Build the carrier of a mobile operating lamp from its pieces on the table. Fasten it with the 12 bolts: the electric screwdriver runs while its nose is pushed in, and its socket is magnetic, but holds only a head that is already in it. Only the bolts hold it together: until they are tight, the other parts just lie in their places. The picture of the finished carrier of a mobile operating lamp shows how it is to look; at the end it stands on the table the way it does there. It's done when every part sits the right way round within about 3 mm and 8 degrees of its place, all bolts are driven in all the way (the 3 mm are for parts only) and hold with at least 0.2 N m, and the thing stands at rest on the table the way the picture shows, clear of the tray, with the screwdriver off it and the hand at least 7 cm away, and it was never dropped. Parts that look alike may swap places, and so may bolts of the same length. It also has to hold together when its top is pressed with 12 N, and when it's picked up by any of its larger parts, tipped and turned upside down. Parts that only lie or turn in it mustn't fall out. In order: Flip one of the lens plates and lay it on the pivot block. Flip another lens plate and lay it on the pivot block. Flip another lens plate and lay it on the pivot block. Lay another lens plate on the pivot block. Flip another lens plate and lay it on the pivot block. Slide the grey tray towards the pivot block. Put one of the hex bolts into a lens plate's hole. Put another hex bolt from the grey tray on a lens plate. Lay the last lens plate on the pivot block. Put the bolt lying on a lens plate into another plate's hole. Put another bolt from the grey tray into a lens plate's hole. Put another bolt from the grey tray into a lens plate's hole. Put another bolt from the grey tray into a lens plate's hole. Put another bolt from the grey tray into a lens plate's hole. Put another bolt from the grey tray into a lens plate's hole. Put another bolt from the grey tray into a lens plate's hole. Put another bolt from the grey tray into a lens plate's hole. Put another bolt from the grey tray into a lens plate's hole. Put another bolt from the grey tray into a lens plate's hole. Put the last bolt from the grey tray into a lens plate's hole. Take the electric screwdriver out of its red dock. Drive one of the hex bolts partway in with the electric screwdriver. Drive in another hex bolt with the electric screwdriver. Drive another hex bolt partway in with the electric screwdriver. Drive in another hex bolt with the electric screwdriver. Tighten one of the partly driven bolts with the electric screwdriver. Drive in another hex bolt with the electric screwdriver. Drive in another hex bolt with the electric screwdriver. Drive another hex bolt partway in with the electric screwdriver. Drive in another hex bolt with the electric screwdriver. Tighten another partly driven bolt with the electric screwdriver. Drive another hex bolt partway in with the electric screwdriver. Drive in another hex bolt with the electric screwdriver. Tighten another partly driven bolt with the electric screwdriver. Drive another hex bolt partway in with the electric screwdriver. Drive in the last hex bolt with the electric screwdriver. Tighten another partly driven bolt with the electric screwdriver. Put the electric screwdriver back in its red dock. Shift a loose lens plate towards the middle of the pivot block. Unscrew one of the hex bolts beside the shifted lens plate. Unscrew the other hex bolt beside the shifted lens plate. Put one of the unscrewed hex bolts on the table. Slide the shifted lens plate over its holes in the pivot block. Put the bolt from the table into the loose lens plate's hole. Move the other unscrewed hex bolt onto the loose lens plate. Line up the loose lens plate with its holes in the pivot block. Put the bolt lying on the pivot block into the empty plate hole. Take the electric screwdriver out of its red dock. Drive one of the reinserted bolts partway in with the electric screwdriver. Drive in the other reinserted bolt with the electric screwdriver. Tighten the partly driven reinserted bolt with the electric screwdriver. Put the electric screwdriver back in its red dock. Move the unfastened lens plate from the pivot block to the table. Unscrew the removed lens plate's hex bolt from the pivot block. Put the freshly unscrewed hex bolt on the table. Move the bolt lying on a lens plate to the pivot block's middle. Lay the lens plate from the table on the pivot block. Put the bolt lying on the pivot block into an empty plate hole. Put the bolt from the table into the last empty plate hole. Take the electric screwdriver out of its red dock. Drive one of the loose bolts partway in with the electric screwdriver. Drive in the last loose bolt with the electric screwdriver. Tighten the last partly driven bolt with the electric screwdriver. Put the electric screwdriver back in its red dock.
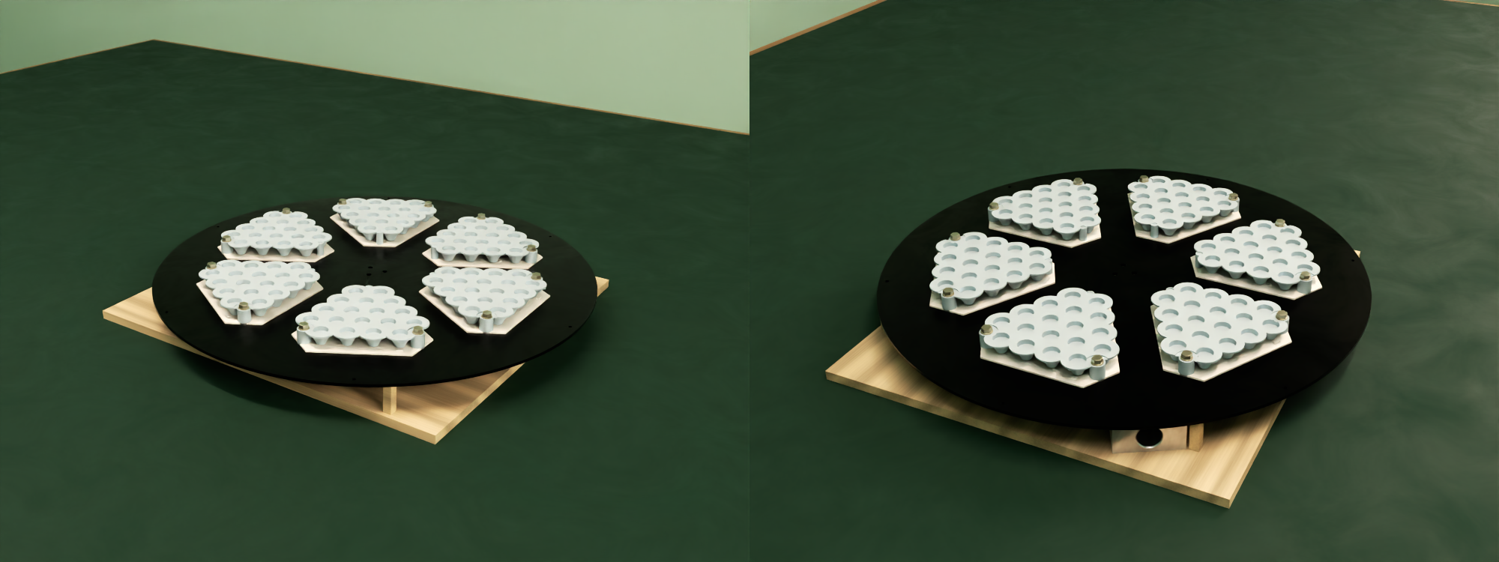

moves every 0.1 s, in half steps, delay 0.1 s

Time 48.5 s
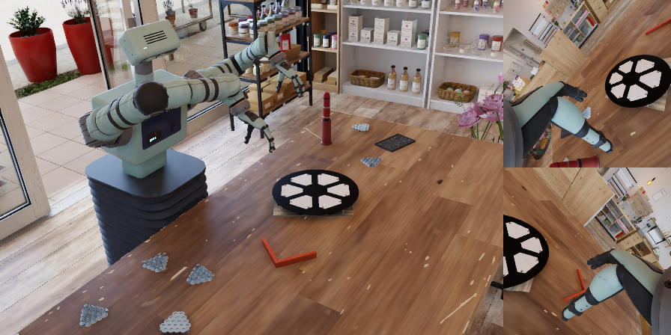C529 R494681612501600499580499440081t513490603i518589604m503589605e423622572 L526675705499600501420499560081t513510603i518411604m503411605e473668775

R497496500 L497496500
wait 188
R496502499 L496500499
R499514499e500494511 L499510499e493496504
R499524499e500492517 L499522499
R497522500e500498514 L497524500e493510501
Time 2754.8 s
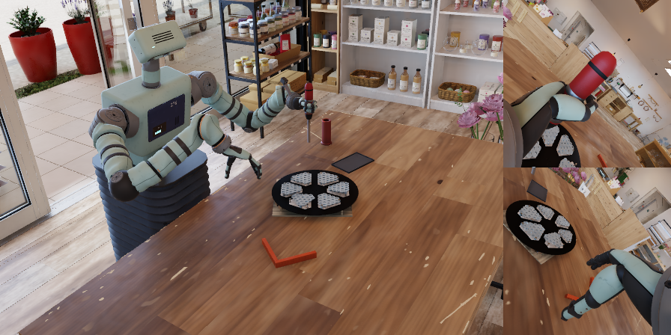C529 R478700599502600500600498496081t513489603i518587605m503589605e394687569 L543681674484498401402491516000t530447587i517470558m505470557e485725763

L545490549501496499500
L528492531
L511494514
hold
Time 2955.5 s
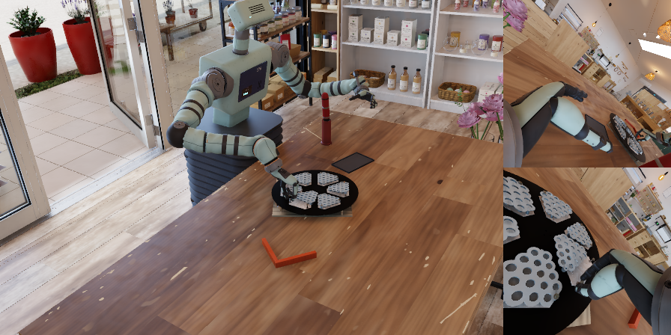C529 R517742629501600499580498439000t513529604i514548606m505537562e425686650 L608717768439503421421490561081t513510603i518412605m504410606e552729854

Rt500504500
Rt500504500
Rt500501499i500495499
Rt500503498i501491498m500500498
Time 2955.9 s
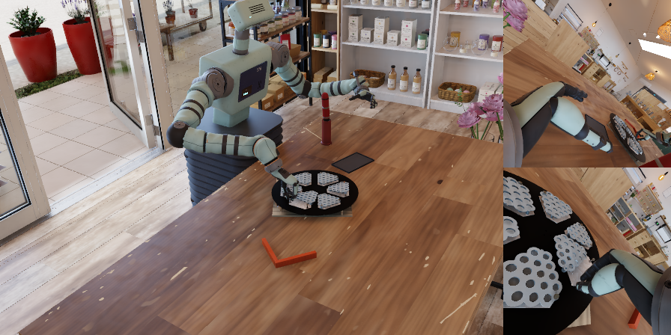C529 R517742629501600499580498439000t513532605i514549605m505537562e425686650 L607717768439503421421490561081t513510603i518412605m504410606e552729854

Rm500500497
Rt500504499i501493498
Rm500500497
hold
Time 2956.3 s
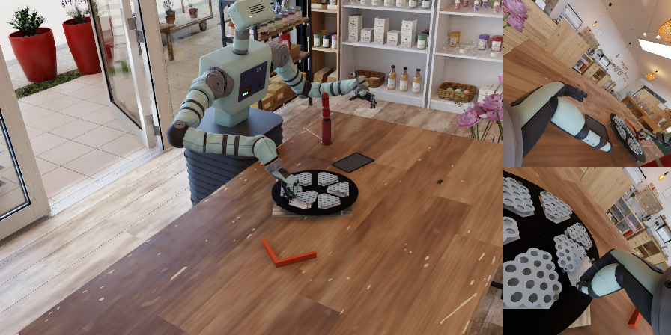C529 R517742629501600499580498439000t513532604i514546605m505537560e425686650 L608717768439503421421490561081t513510603i518412605m504410606e552729854

Rm500500497
hold
hold
hold
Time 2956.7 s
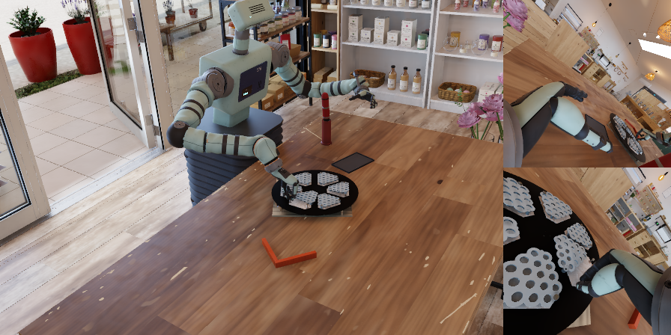C529 R517742629501600499580498439000t513532604i514546606m505537556e425686650 L608717768439503421421490561081t513510603i518412605m504410606e552729854

hold
hold
hold
hold
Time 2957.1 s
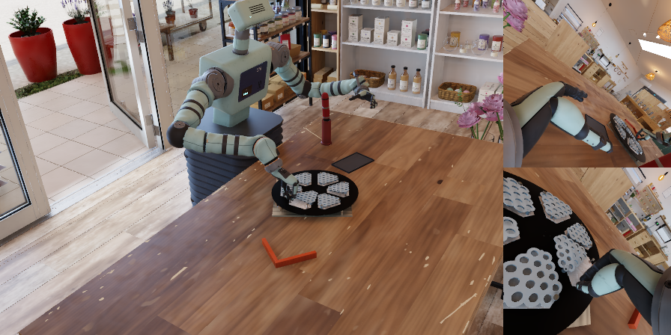C529 R517742629501600499580498439000t513532604i514546606m505537556e425686650 L608717768439503421421490561081t513510603i518412605m504410606e552729854

hold
hold
Rt501506498
Rt500500499i500500499m500500501
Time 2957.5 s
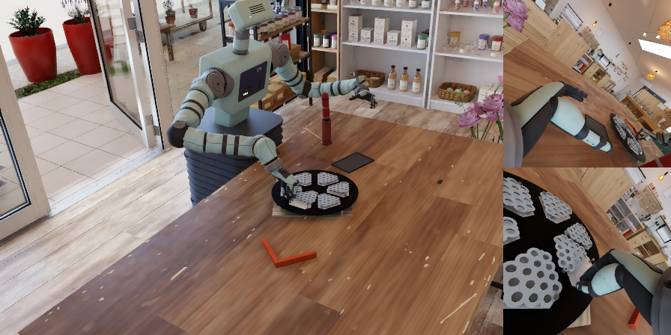C529 R517742629501600499580498439000t513532604i514546606m505537556e425686650 L608717768439503421421490561081t513510603i518412605m504410606e552729854

Rt500495500i500505500m500500502
Rm500500503
Rm500500503
Rt501498500i499501500
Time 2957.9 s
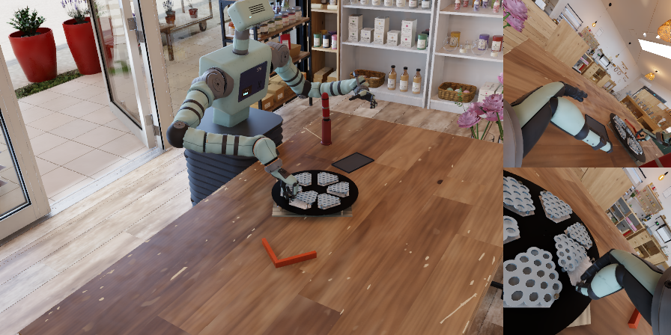C529 R517742629501600499579498439003t513528604i514551606m505537559e425686650 L607717768439503421421490561081t513510603i518412605m504410606e552729854

Rt502499500m500500502
Rt502501500i500499500
Rt501505500i501495500
Rt500509499i501491499
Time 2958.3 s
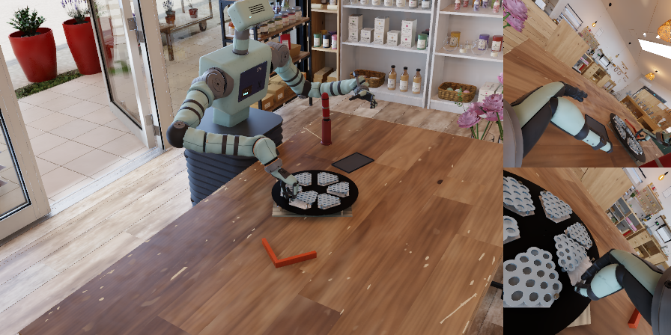C529 R517742629501600499579498439002t515529604i513550606m505537561e425686650 L607717768439503421421490561081t513510603i518412605m504410606e552729854

Rt499510498i501490498m500500501
Rt498507499
hold
Ri502493498
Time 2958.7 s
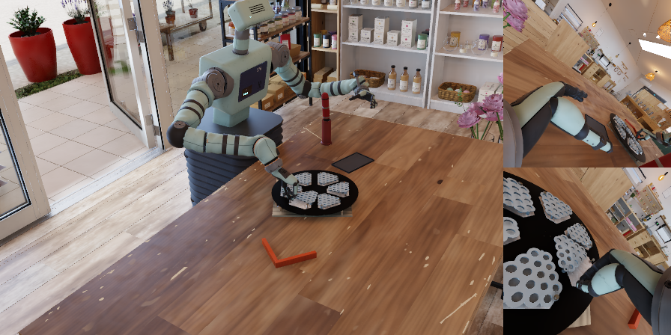C529 R517742629501600499580498439000t514534604i514546606m505537562e425686650 L608717768439503421421490561081t513510603i518412605m504410606e552729854

Rt497506498
Ri502493498
Rt497506498i502493498
Rt498506498
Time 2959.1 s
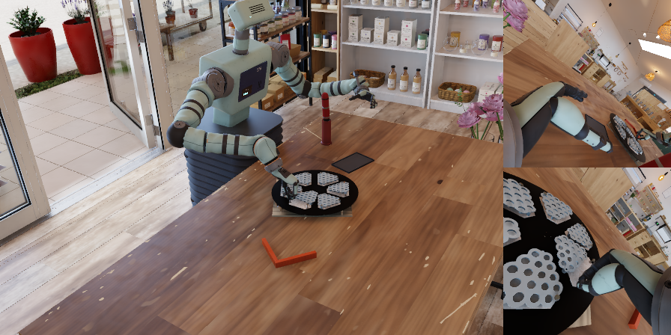C529 R517742630501600499580498439000t513535604i516542605m505537562e425686650 L608717768439503421421490561081t513510603i518412605m504410606e552729854

Rt498506499
Ri501497499
Rt494500500i503504501
Rt492498499i505506501m500500501
Rt492497499
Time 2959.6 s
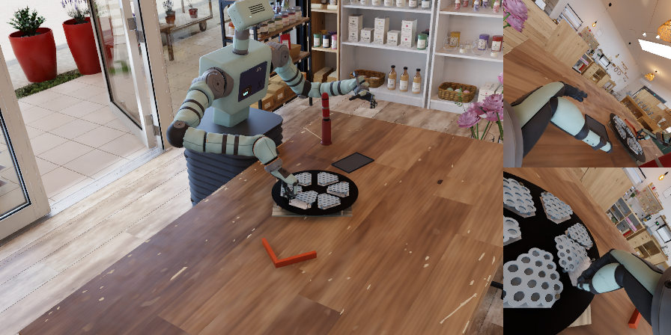C529 R517742629501600499580498439000t510534605i518541605m505537562e425686650 L607717768439503421421490561081t513510603i518412605m504410606e552729853

Rt498496499i501506500
R499496501t504495500i495506500
Rt509496500i492505500
Rt508498500i493502500
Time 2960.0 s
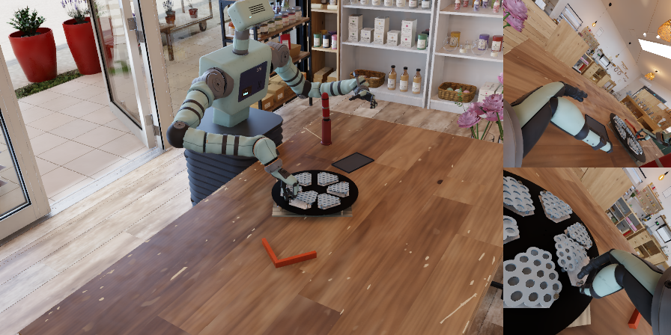C529 R517742629501600499580498439001t508530604i518549605m505537563e425686650 L608717768439503421421490561081t513510603i518412605m504410606e552729854

R499496501t505502500i496498500
Rt502506499i500493499
Rt500509499i501490499
Rt499508498
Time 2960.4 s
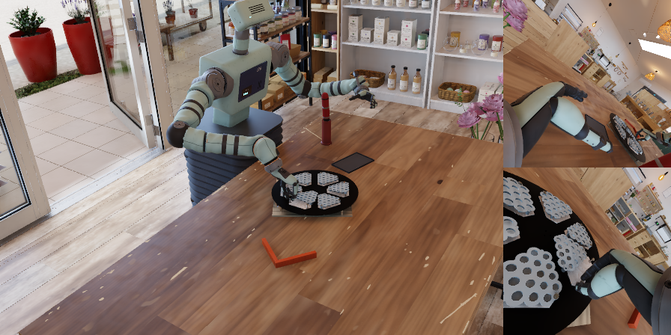C529 R517742629501600499580498439000t514532604i514548605m505537563e425686650 L607717768439503421421490561081t513510603i518412605m504410606e552729854

Ri501492498
Rt498506498
hold
Ri503493498
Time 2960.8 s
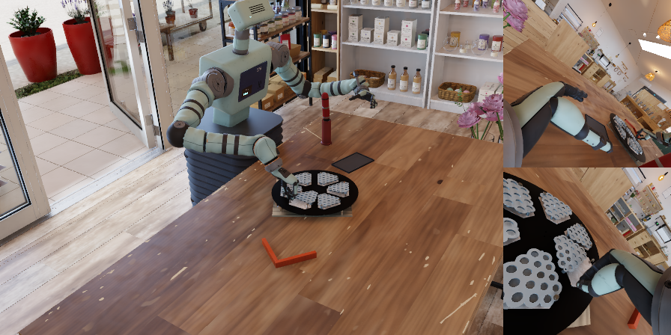C529 R517742629501600499580498439000t514535603i514545606m505537563e425686650 L608717768439503421421490561081t513510603i518412605m504410606e552729854

Rt498505499
hold
Ri501495498
Rt498505499
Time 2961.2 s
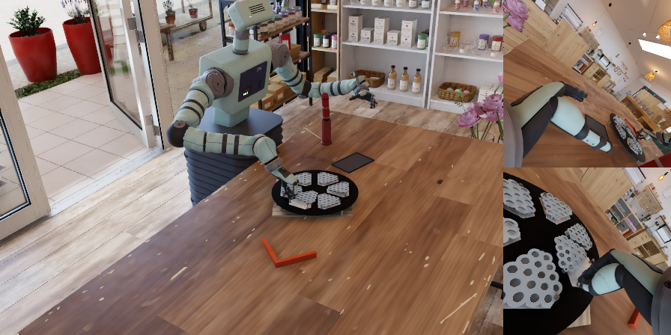C529 R517742629501600499580498439000t513537603i517542605m505537563e425686650 L607717768439503421421490561081t513510603i518412605m504410606e552729853

Rt494498501i502502501
Rt492497501i504504501
Rt491496500i505504500
Rt495497500i502504500
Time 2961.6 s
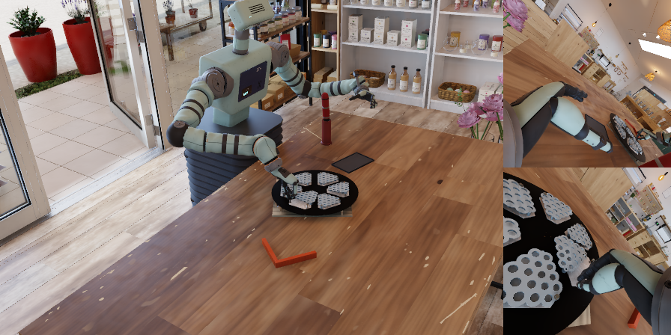C529 R517742629501600499579498439000t508533605i520544606m505537563e425686650 L608717768439503421421490561081t513510603i518412605m504410606e552729853

Rt502495500i497506500
Rt508495500i493505500
Rt509496499i492504500
Rt506500499i495500500
